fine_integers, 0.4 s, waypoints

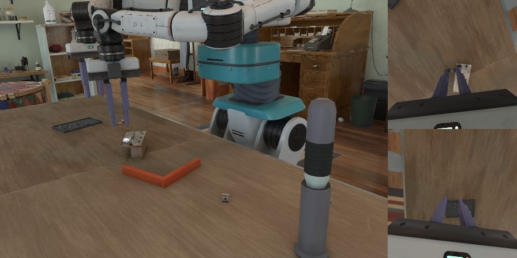R 469 -240 121, 0 0 -100, 100 0 0, 35. L 498 22 84, 0 0 -100, -94 35 0, 23. Base. Camera 829 835 323, -55 -78 -30, -81 59 -5
46913,-24001,12143,-22236,-22181,-63,3477,49812,2231,8435,17909,-25797,26,2274,0,0,0

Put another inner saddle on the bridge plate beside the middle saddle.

46904,-23983,12150,-22241,-22186,-55,3477,50889,7647,8101,14893,-27677,-11,0,-9,0,1
